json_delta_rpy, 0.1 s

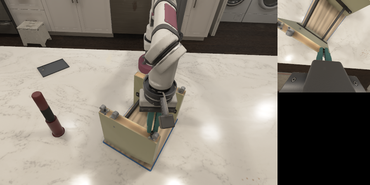R 541 -46 202, 0 0 -100, -1 100 0, 6. Camera 796 -96 610, -69 2 -72, -1 100 4

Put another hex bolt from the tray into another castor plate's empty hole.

{"arm": {"position": {"x": 0.0, "y": -0.2, "z": -0.4}, "grip": 0.00}}
